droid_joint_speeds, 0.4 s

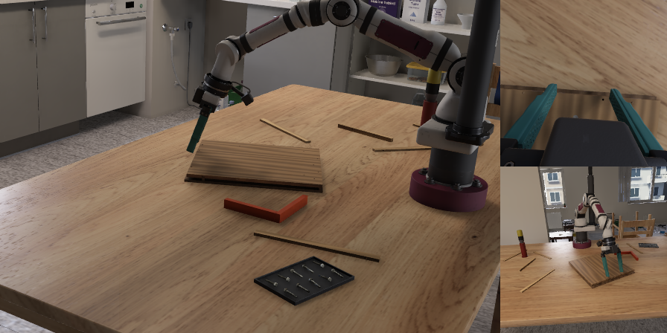R joints -13 63 59 -6 47 -28, 591 157 51, 29 14 -95, 42 -91 -1, 76. Camera -309 1557 567, 44 -84 -32, -87 -49 6

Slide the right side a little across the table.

[-0.03, 0.13, -0.06, 0.04, -0.09, 0.01, 0.05]
